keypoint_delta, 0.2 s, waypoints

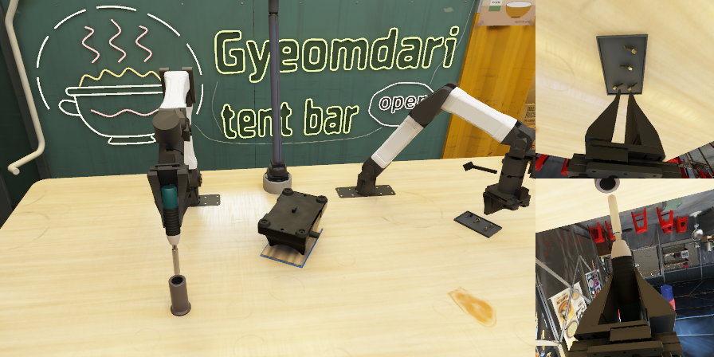R -203 531 744, 11 39 -91, 99 0 12, 32. L 662 700 1047, 3 100 -6, 92 -1 40, 15. Camera 761, 0 49 87, 100 -1 0

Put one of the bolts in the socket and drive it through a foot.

R500500500510500501490500499 L496503504502499493497500506
